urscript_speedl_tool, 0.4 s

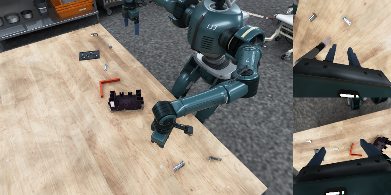R -92 601 1088, 0 100 0, 55 0 -83, 110. L 65 697 396, 6 99 11, -49 13 -86, 36. Base. Camera 1654, 0 75 67, 100 0 0

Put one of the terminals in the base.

speedl(in_tool([0.000, -0.002, 0.009, 0.00, 0.00, 0.00]), a=5) # right
rq_move(0) # right
speedl(in_tool([0.056, 0.038, 0.133, 0.06, 0.11, -1.05]), a=5) # left
rq_move(171) # left
set_base([0.000, 0.000, 0.000])
